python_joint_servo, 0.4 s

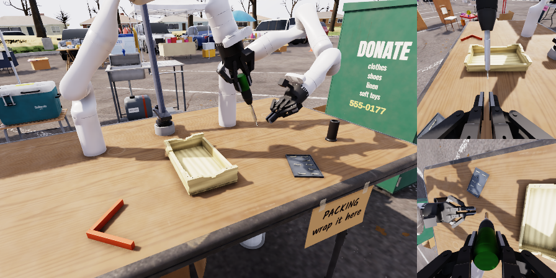R joints 72 39 52 66 -51 77 -23, 430 186 306, 0 38 -92, 0 -92 -38, 33. L joints -70 61 -62 105 -2 56 109, 434 320 161, 1 -83 -56, -100 1 -2, 8. Camera 1073 -218 460, -83 35 -43, 41 91 -4
right.servo_j([1.262, 0.685, 0.910, 1.160, -0.886, 1.353, -0.404])
right.gripper.move(0.033)
left.servo_j([-1.214, 1.066, -1.083, 1.837, -0.038, 0.982, 1.908])
left.gripper.move(0.008)

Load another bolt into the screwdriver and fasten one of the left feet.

right.servo_j([1.097, 0.815, 0.912, 0.902, -0.774, 1.582, -0.436])
right.gripper.move(0.000)
left.servo_j([-0.965, 0.921, -0.965, 1.706, 0.171, 0.935, 1.848])
left.gripper.move(0.009)
